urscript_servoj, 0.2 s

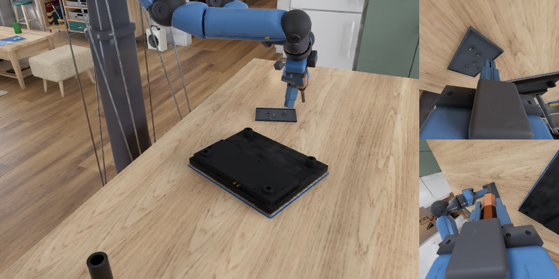R joints -20 30 59 37 -84 7, 557 99 234, -11 60 -79, 14 -78 -61, 31. L joints 15 11 63 16 -80 36, 464 257 57, -1 -29 -96, 82 -54 16, 2. Torso joints 840. Base. Camera 923 -855 638, -51 69 -52, 82 58 -4
servoj([-0.3473, 0.5305, 1.0351, 0.6489, -1.4674, 0.1303]) # right
rq_move(170) # right
servoj([0.2641, 0.1849, 1.1045, 0.2764, -1.3920, 0.6343]) # left
rq_move(250) # left
set_torso([0.840])
set_base([0.000, 0.000, 0.0000])

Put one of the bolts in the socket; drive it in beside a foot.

servoj([-0.3463, 0.5276, 1.0422, 0.6511, -1.4711, 0.1314]) # right
rq_move(255) # right
servoj([0.3194, 0.2864, 0.9380, 0.4625, -1.3814, 0.8297]) # left
rq_move(255) # left
set_base([0.000, 0.000, -0.0001])
